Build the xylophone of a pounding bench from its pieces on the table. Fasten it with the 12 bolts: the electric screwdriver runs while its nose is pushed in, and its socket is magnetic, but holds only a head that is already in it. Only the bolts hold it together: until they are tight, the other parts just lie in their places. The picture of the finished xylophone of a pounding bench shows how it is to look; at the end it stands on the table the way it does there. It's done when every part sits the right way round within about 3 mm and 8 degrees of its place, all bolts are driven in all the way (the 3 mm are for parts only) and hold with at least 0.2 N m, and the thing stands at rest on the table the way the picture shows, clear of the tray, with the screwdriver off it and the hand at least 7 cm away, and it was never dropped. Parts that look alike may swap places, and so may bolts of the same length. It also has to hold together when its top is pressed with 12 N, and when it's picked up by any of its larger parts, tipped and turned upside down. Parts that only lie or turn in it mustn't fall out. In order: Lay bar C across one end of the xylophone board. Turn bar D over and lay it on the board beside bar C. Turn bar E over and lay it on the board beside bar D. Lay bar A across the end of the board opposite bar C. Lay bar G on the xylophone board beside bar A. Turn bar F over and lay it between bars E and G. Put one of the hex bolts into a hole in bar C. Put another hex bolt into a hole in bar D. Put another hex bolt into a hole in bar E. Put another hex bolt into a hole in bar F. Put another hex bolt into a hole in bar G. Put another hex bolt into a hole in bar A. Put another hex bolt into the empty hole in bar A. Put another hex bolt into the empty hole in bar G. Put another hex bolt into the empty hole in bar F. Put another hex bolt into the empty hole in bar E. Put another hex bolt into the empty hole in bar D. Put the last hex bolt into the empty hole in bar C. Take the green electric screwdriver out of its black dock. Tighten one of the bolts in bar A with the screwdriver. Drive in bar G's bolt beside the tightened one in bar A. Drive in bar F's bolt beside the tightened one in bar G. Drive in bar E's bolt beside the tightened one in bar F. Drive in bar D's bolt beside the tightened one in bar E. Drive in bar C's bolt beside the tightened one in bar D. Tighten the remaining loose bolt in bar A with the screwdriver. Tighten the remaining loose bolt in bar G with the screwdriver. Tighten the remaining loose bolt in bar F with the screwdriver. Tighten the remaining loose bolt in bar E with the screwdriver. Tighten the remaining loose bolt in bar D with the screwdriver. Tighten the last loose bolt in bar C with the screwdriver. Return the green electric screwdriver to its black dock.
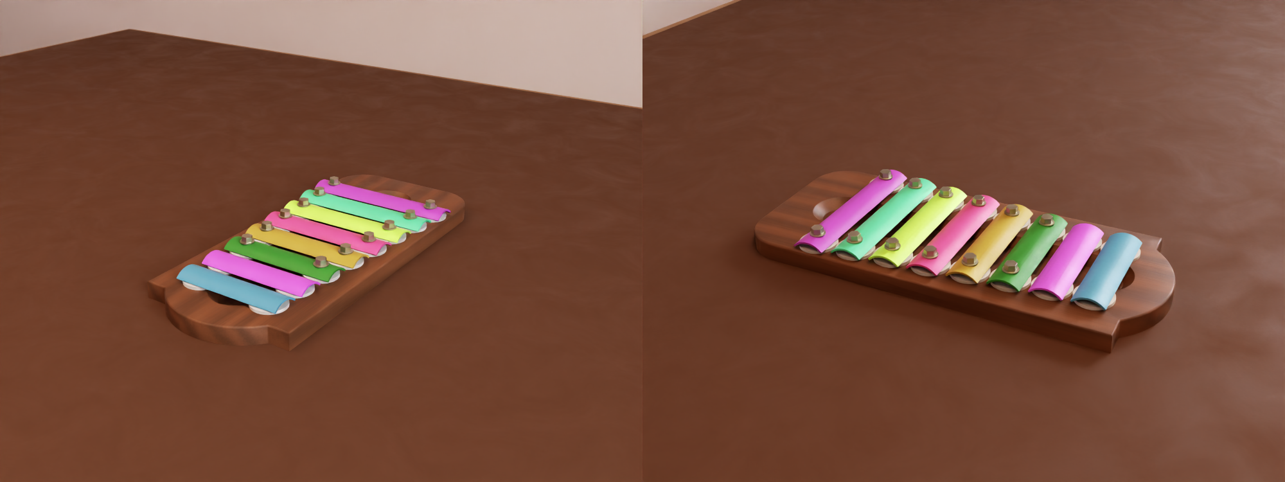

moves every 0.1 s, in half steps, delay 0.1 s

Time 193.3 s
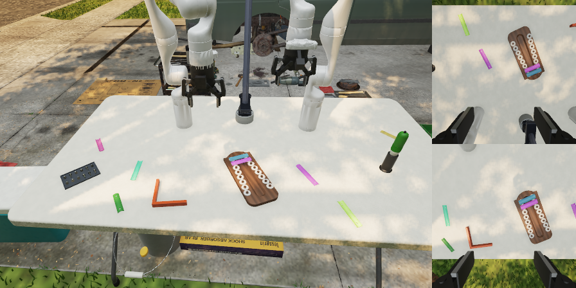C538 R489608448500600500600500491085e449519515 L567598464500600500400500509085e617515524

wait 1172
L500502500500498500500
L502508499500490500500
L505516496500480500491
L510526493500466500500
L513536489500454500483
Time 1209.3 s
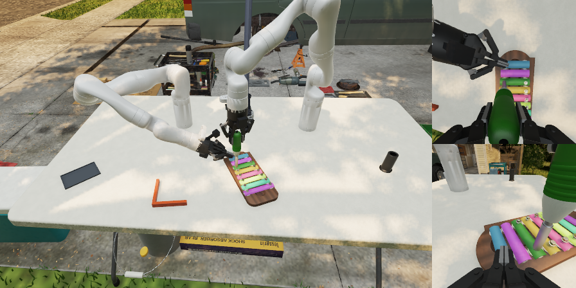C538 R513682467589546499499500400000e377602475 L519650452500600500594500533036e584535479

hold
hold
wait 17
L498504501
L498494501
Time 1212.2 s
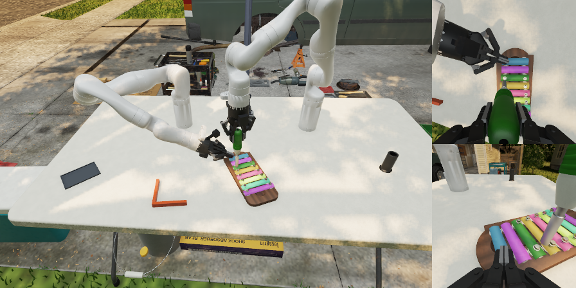C538 R513682467589546499499500400000e377602475 L519645449500600500594500533036e585534479

L501498497
hold
hold
hold
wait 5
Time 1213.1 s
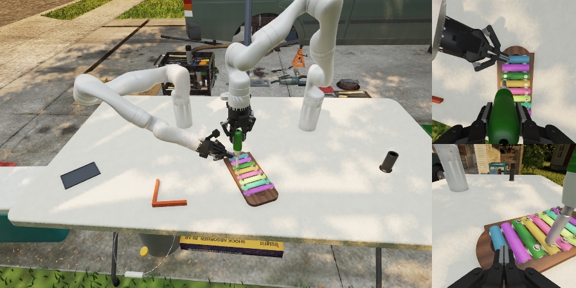C538 R513682467589546499499500400000e377602475 L519645448500600500594500533036e585535478

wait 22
L503498492
L505500484
L505502482
L502504490
L500504496
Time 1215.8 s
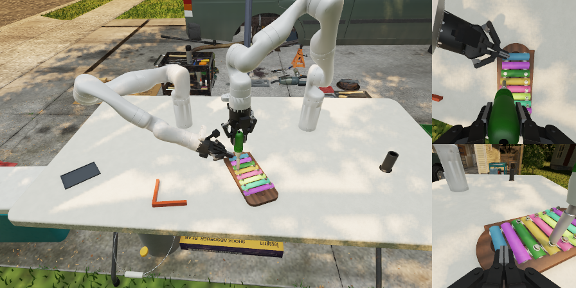C538 R513682467589546499499500400000e377602475 L520645445500600500594500533036e586535477

L502504499
L500502500
L500500500
L500502500
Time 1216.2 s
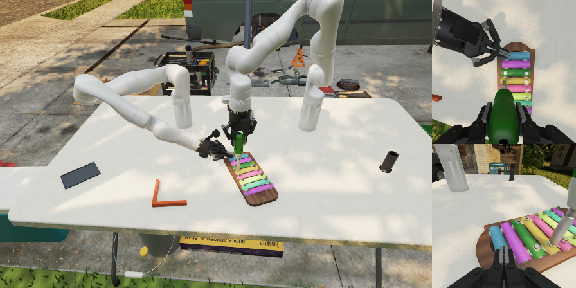C538 R513682467589546499499500400000e377602475 L520646445500600500594500533036e585536477

hold
L500502500
L500504500
hold
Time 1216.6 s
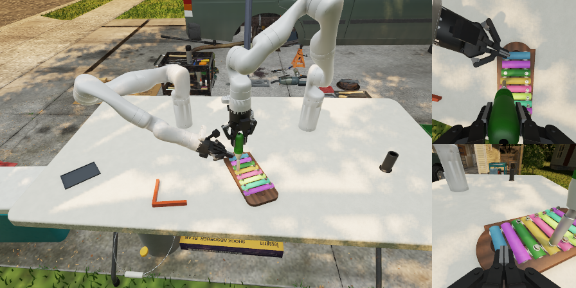C538 R513682467589546499499500400000e377602475 L520647445500600500594500533036e585536476

L503506501
L503508501
hold
L500508500
L500510500
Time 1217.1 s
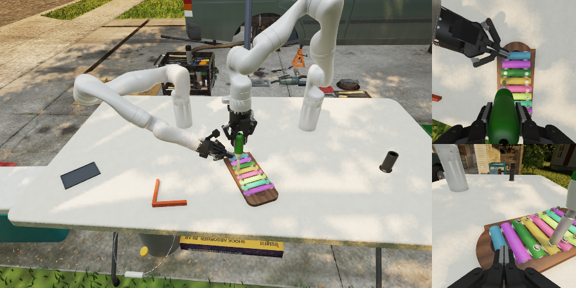C538 R513682467589546499499500400000e377602475 L520647445499600500594500533036e585536477

hold
hold
L501508502
hold
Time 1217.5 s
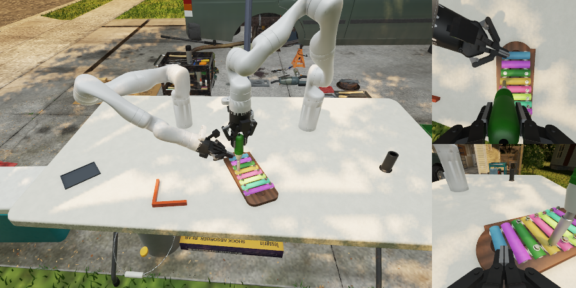C538 R513682467589546499499500400000e377602475 L520648445500600500594500533036e585536476

L500504500
hold
hold
hold
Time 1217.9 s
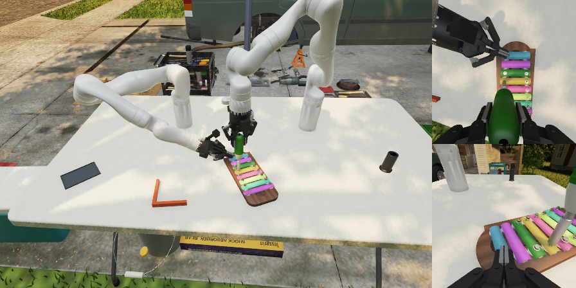C538 R513682467589546499499500400000e377602475 L520648445500600500594500533036e585536476

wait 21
L500506500
L500508500
L498510501
L499512503
L501512502
L500512500
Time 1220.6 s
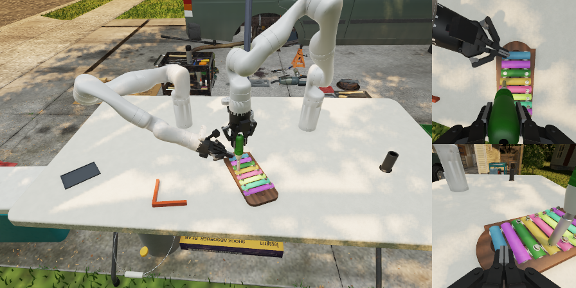C538 R513682467589546499499500400000e377602475 L520648445500600500594500533036e585536476

L500512500
hold
L501512502
L500512500
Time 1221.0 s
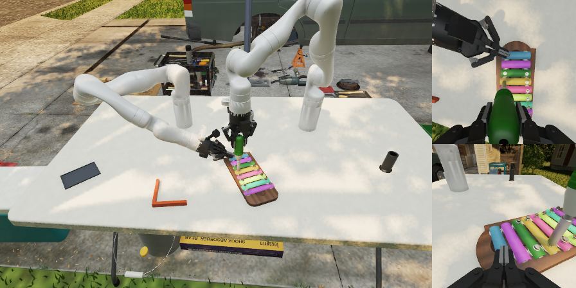C538 R513682467589546499499500400000e377602475 L520649445500600500594500533036e585536476

L500512500
L500512500
hold
L500514500
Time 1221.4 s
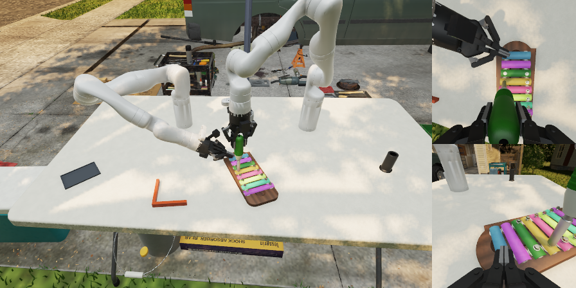C538 R513682467589546499499500400000e377602475 L520649445500600500594500533036e584536476

hold
hold
hold
L501514502
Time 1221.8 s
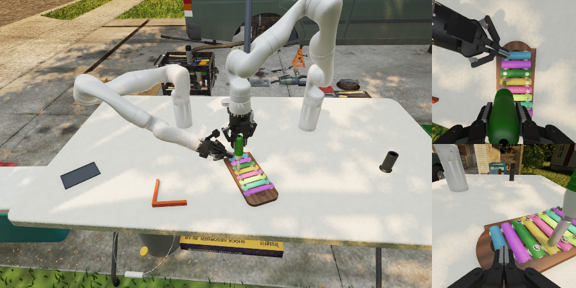C538 R513682467589546499499500400000e377602475 L520649445500600500594500533036e584537476

hold
hold
L500512500
hold
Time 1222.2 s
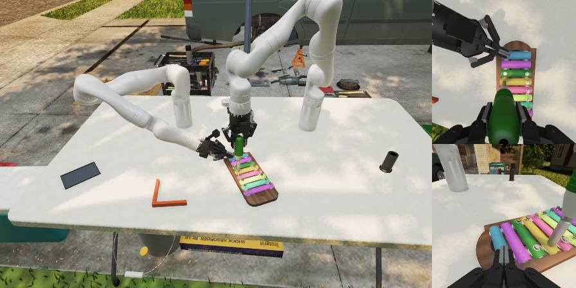C538 R513682467589546499499500400000e377602475 L520650445500600500594500533036e584537476

hold
hold
hold
hold
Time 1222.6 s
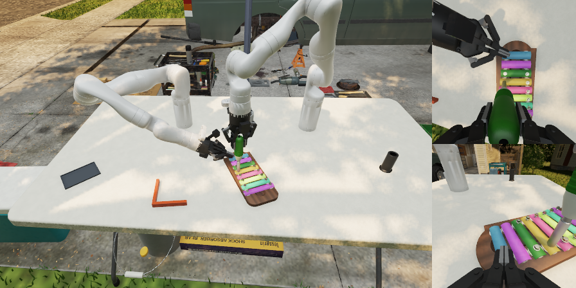C538 R513682467589546499499500400000e377602475 L520650445500600500594500533036e584537476

hold
hold
hold
hold
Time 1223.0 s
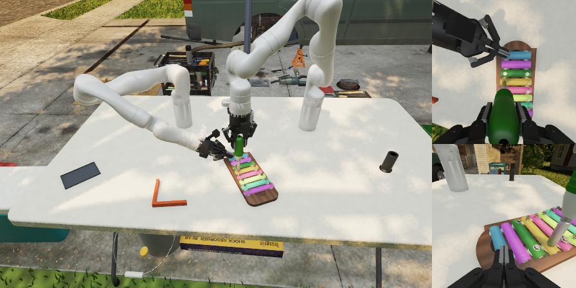C538 R513682467589546499499500400000e377602475 L520650445500600500594500533036e584537476

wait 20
L500506500
L501498502
L501488502
L498484501
L499478498
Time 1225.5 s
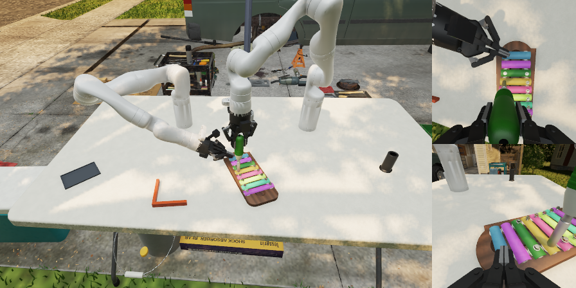C538 R513682467589546499499500400000e377602475 L520649445500600500594500533036e585536476

L500476491
L503482483
L505492478
L504496480
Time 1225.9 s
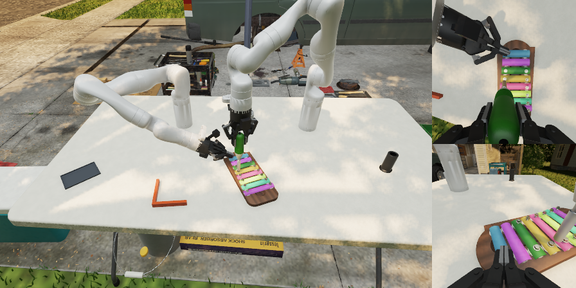C538 R513682467589546499499500400000e377602475 L521645443500600500594500533036e586536476

L501498488
hold
hold
hold
hold
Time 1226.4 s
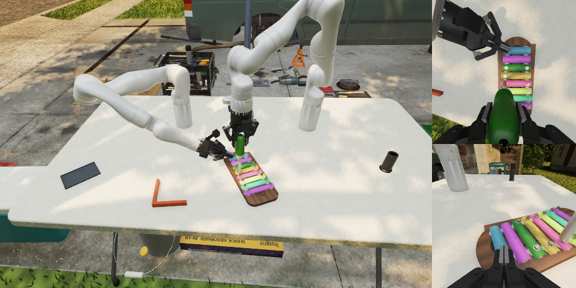C538 R513682467589546499499500400000e377602475 L521645441500600500594500533036e586536475

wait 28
L502498495
L505500487
L505502484
L504504489
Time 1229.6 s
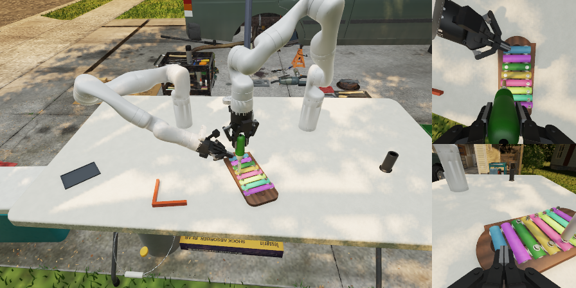C538 R513682467589546499499500400000e377602475 L521645440500600500594500533036e586537475

L500502496
L502502499
L500502500
L500502500
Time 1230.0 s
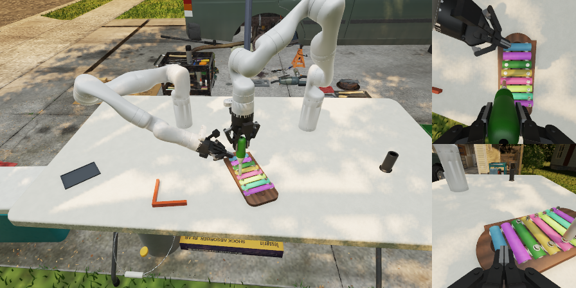C538 R513682467589546499499500400000e377602475 L522646438500600500594500533036e586537474

L500502500
hold
L500502500
hold
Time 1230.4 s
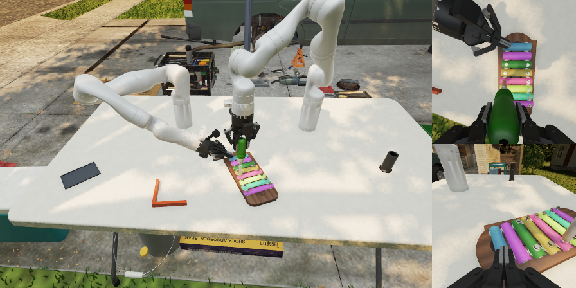C538 R513682467589546499499500400000e377602475 L522647438500600500594500533036e586537474

L500504500
L502506499
Le503504492
L502508499
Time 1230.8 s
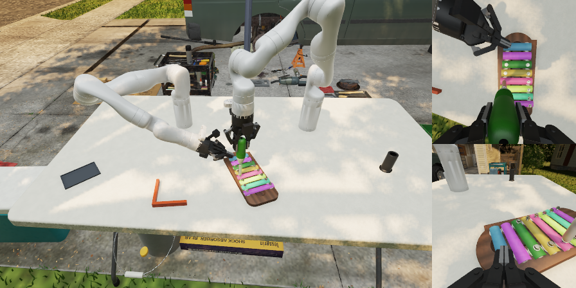C538 R513682467589546499499500400000e377602475 L522647438500600500594500533036e586537474

hold
L500508500
L500510500
hold
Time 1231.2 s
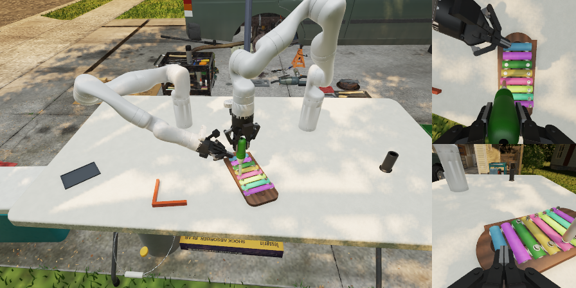C538 R513682467589546499499500400000e377602475 L522647438499600500594500533036e586538473

hold
hold
L501508502
hold
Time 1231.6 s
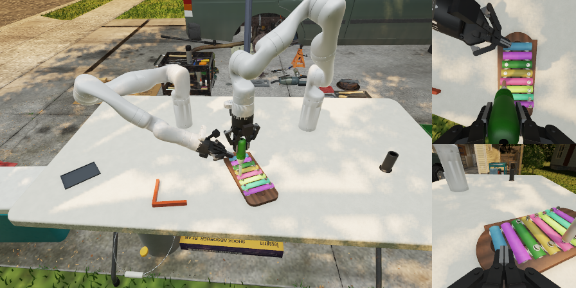C538 R513682467589546499499500400000e377602475 L522648438500600500594500533036e586538473

hold
L500504500500500500500
hold
hold
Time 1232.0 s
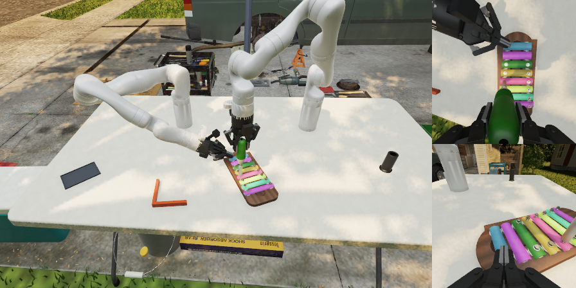C538 R513682467589546499499500400000e377602475 L522648438500600500594500533036e586538473

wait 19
L500508500
L500510500
L500512500
hold
L500512500
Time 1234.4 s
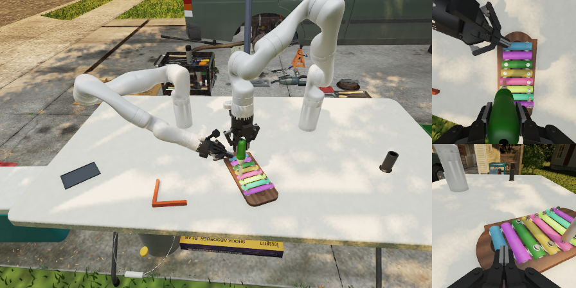C538 R513682467589546499499500400000e377602475 L522648438500600500594500533036e585538473

L501512502
hold
L503512501
hold
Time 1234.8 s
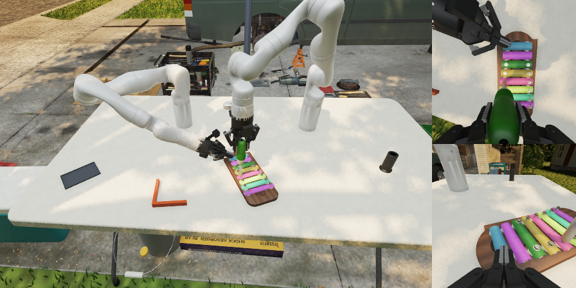C538 R513682467589546499499500400000e377602475 L522649438500600500594500533036e585538473

L502514499
hold
L500512500
L501512502
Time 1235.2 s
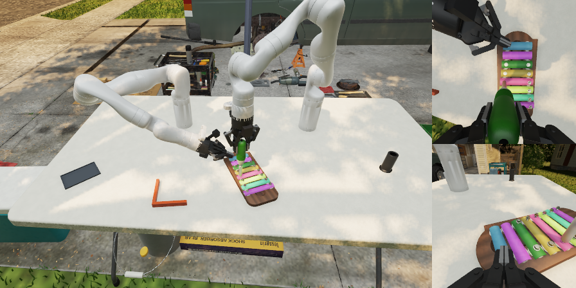C538 R513682467589546499499500400000e377602475 L522649438500600500594500533036e585539472

hold
L500512500
L500512500
hold
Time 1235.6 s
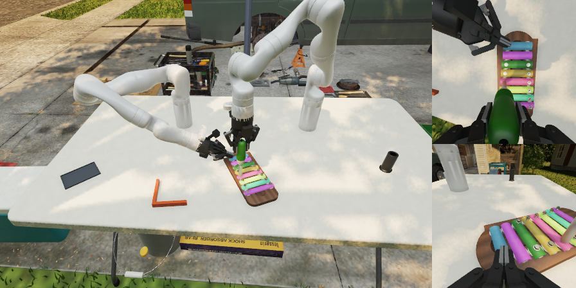C538 R513682467589546499499500400000e377602475 L522649438500600500594500533036e585539472

L501512502
hold
hold
hold
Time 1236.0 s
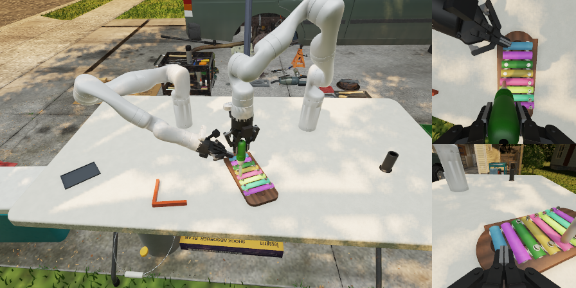C538 R513682467589546499499500400000e377602475 L522650438501600500594499533036e585539472

hold
hold
hold
hold
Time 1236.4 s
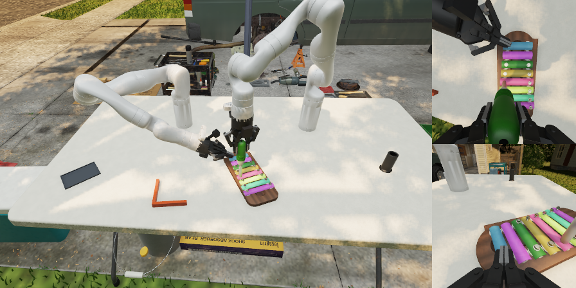C538 R513682467589546499499500400000e377602475 L522650438501600500594500533036e585539472

hold
hold
hold
hold
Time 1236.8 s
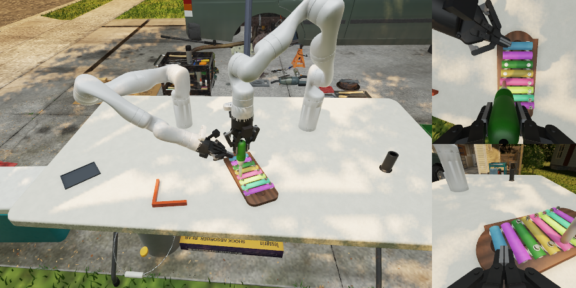C538 R513682467589546499499500400000e377602475 L522650438500600500594500533036e585539472

hold
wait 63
L500506500
L501498502
L501490502
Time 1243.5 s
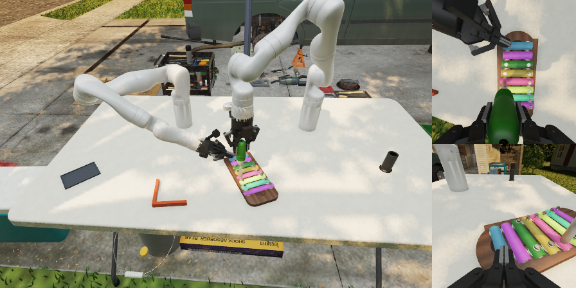C538 R513682467589546499499500400000e377602475 L522649438500600500594500533036e585539472

L501482502
L501476497
L502474490
L505484482
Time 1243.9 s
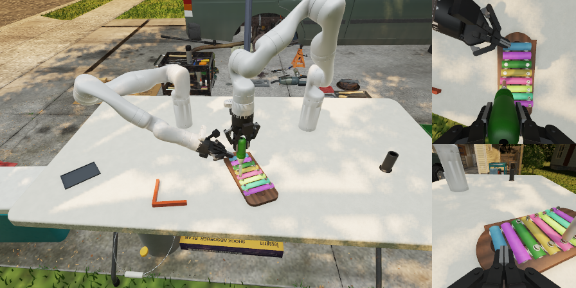C538 R513682467589546499499500400000e377602475 L522646438500600500594500533036e586538473

L507494479
L504496480
L501496488
hold
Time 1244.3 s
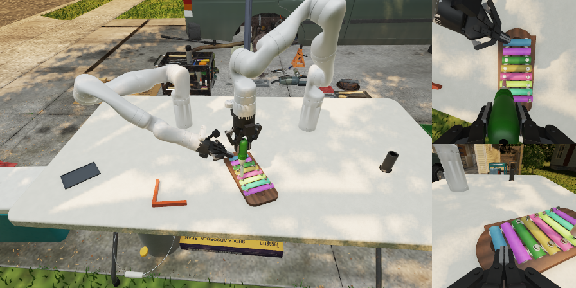C538 R513682467589546499499500400000e377602475 L523645434500600500594500533036e586538472

hold
hold
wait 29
L502498495
L503500487
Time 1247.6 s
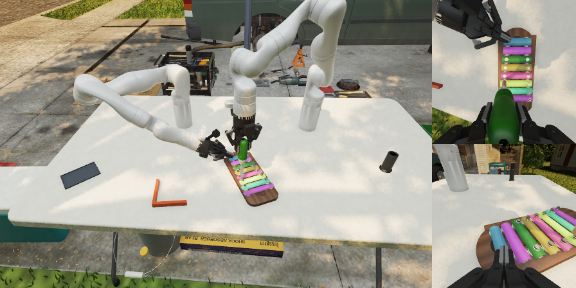C538 R513682467589546499499500400000e377602475 L523645434500600500594500533036e586538472

L505502484
L504504489
L501504493
L499504498
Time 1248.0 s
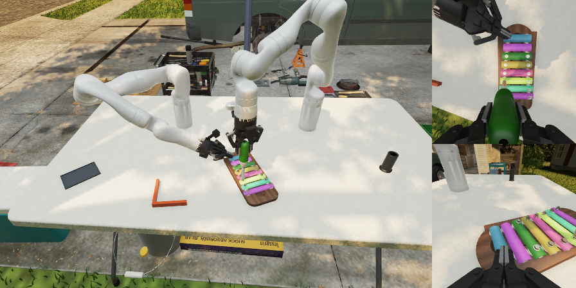C538 R513682467589546499499500400000e377602475 L524645431500600500594500533036e586539471

L500504500
L498502501
L500502500
L500502500
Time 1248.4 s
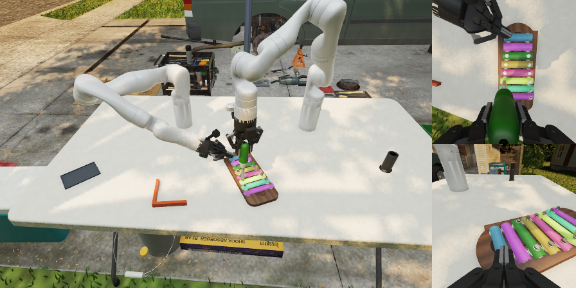C538 R513682467589546499499500400000e377602475 L524646431500600500594500533036e586540470

L500502500
L500502500
hold
L500502500
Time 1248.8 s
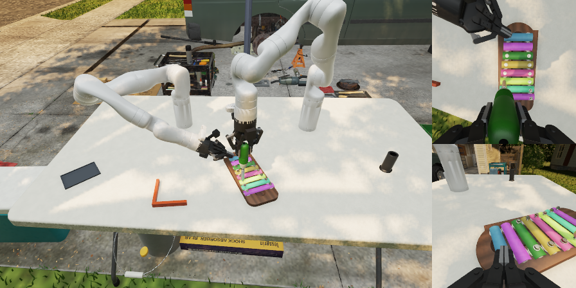C538 R513682467589546499499500400000e377602475 L524647431500600500594500533036e586540470

hold
L500502500
hold
L500504500
hold
L502506499
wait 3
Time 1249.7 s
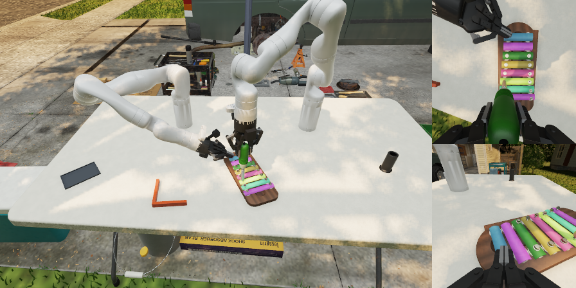C538 R513682467589546499499500400000e377602475 L524648431500600500594500533036e586540470

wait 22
L500506500
L500508500
L500510500
L500512500
L502512499
L501512502
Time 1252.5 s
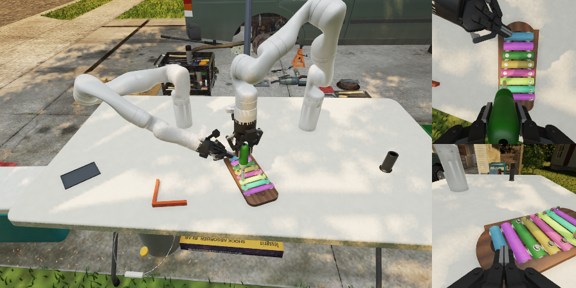C538 R513682467589546499499500400000e377602475 L524648431500600500594500533036e586540470

hold
L501512502
L500512500
hold
